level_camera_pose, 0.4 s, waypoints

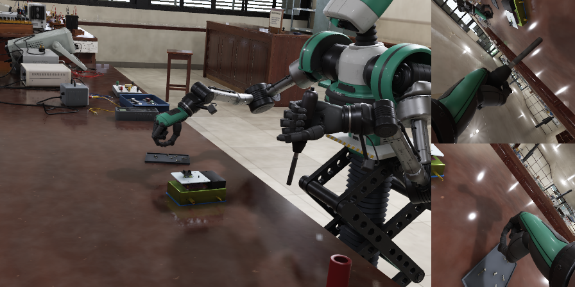R -135 480 1691, -20 98 -1, -81 -17 -56, 0, tips 18 40 106, 19 53 108, 7 44 70, -10 41 62, -21 39 56. L 154 259 1113, -87 7 -48, 47 -11 -87, 0, tips 35 -62 103, 19 -36 71, 5 -35 71, -9 -30 68, -21 -29 67. Base. Camera 540, 2 26 97, 100 -8 0
R466620673480598499419483444000t500500500i500500500m500500500r500500500l500500500 L538565528413507452547489413000t500500500i500500500m500500500r500500500l500500500 B500500500

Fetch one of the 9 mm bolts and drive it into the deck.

R475615658451587499446469422000t500501499i500499499m500500499 L533563567400497492508498400000t499498499i500490488m500490483r499490481l498489478
